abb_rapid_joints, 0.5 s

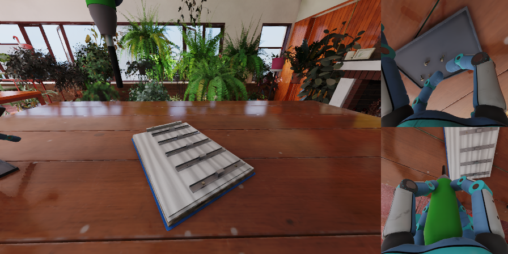R joints 112 32 -67 85 -69 101 35, 418 -19 315, 0 0 -100, -71 -71 0, 26, tips 0 -20 122, 20 0 122, 0 19 122, -21 0 122. L joints 91 57 -104 79 -74 64 -84, 545 325 32, 0 0 -100, -47 -88 0, 10, tips 0 12 111, 97 0 108, 0 -12 111, -97 0 108. Torso joints 359. Base. Head -24 25. Camera 162 -37 222, 83 -37 -42, -40 -92 0
T_ROB_R: MoveAbsJ [112.5,32.3,-67.1,84.6,-68.8,101.4,34.9], vmax, fine, tool0;
T_ROB_R: g_MoveTo 26.0;
T_ROB_R: Set_thumb [0.0,-20.3,121.9];
T_ROB_R: Set_index [20.1,0.0,122.1];
T_ROB_R: Set_middle [0.0,19.1,122.4];
T_ROB_R: Set_ring [-20.6,0.0,122.0];
T_ROB_L: MoveAbsJ [90.6,57.3,-103.9,78.8,-74.4,64.0,-83.5], vmax, fine, tool0;
T_ROB_L: g_MoveTo 10.3;
T_ROB_L: Set_thumb [0.0,12.1,111.3];
T_ROB_L: Set_index [96.5,0.0,108.3];
T_ROB_L: Set_middle [0.0,-11.6,111.1];
T_ROB_L: Set_ring [-96.8,0.0,108.1];
Set_torso [358.5];
Set_base [0.0,0.0,0.0];
Set_head [-23.8,25.0];

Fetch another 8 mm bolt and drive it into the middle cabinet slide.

T_ROB_R: MoveAbsJ [115.5,30.8,-69.0,79.4,-67.2,101.7,32.1], vmax, fine, tool0;
T_ROB_R: g_MoveTo 11.5;
T_ROB_R: Set_thumb [1.0,9.7,101.9];
T_ROB_R: Set_index [-20.8,0.0,87.1];
T_ROB_R: Set_middle [4.0,-20.8,89.4];
T_ROB_R: Set_ring [18.4,-1.0,90.0];
T_ROB_L: MoveAbsJ [89.0,57.9,-100.1,78.2,-76.3,66.4,-137.0], vmax, fine, tool0;
T_ROB_L: g_MoveTo 10.4;
T_ROB_L: Set_thumb [0.0,12.3,111.4];
T_ROB_L: Set_index [96.5,0.0,108.5];
T_ROB_L: Set_middle [0.0,-11.9,111.2];
T_ROB_L: Set_ring [-96.7,0.0,108.2];
Set_torso [353.7];
Set_base [0.1,0.0,0.0];
Set_head [-23.9,25.0];
